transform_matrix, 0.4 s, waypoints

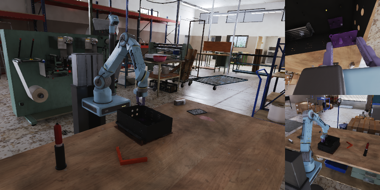R 517 23 160, -2 12 -99, -100 7 3, 51. Base. Camera 1336 -830 559, -67 69 -28, 71 70 4
matrix: -0.076 -0.997 -0.022 0.517 -0.990 0.073 0.121 0.023 -0.119 0.031 -0.992 0.160; gripper: 0.051
base: 0.000 0.000 0.000

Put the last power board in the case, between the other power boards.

matrix: -0.038 -0.999 0.007 0.519 -0.994 0.038 0.104 -0.024 -0.104 -0.003 -0.995 0.107; gripper: 0.047
base: 0.000 -0.001 0.000
